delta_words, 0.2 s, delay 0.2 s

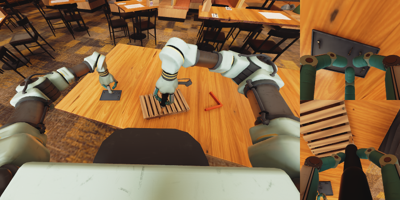R 70 411 301, -3 100 -1, -51 -2 -86, 22, tips 0 -17 146, 23 9 146, -13 9 146. L -282 556 491, 0 100 0, 69 0 72, 12, tips 0 14 133, 12 -7 133, -12 -7 133. Base. Camera 598, 0 81 58, 100 0 0

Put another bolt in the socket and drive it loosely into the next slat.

R down 4 tipaway 0 close 15t501518490i470485481m524488484 L right 0 open 1t500500500i500500500m500500500 B500500500
